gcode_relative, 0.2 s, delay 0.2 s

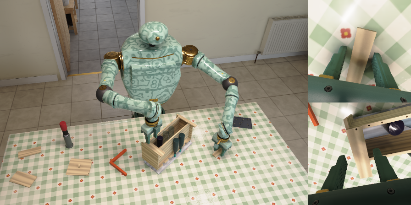R 576 -85 234, 1 0 -100, -60 80 -1, 46. L 559 334 12, 0 0 -100, -87 -48 0, 45. Base. Camera 1486 -245 1318, -73 14 -67, 17 98 1

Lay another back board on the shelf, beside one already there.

T2 G91 G1 X0.0 Y0.0 Z0.0 A0.0 B0.0 C0.0 S44.7
